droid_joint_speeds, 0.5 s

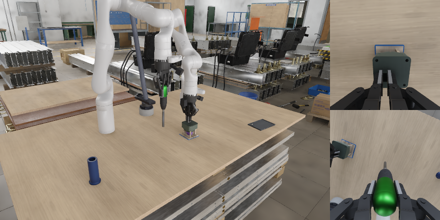R joints 37 11 24 93 -5 75 8, 436 -209 317, 2 1 -100, 34 -94 0, 32. L joints 69 38 39 101 -30 51 -103, 392 11 106, 0 0 -100, 100 -5 0, 7. Camera 1218 -855 645, -71 59 -38, 64 77 1

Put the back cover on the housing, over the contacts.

[0.00, 0.00, 0.00, 0.00, 0.00, 0.00, 0.00, 0.73, -0.01, 0.01, -0.01, 0.01, -0.01, -0.02, 0.01, 1.00]
